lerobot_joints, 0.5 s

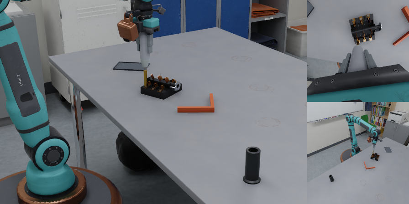R joints 31 -17 117 0 80 157, 424 -217 186, 0 2 -100, -14 -99 -2, 38. Base. Camera -1161 -1178 764, 79 47 -40, 49 -87 -3
{"j1.pos": 31.1, "j2.pos": -16.6, "j3.pos": 116.9, "j4.pos": 0.5, "j5.pos": 79.9, "j6.pos": 157.0, "grip.pos": 34, "forward.pos": 0.0, "left.pos": 0.0, "turn_left.pos": 0.0}

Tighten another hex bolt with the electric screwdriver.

{"j1.pos": 31.1, "j2.pos": -16.6, "j3.pos": 117.4, "j4.pos": 0.2, "j5.pos": 79.1, "j6.pos": 157.0, "grip.pos": 0, "forward.pos": 0.0, "left.pos": 0.0, "turn_left.pos": 0.0}
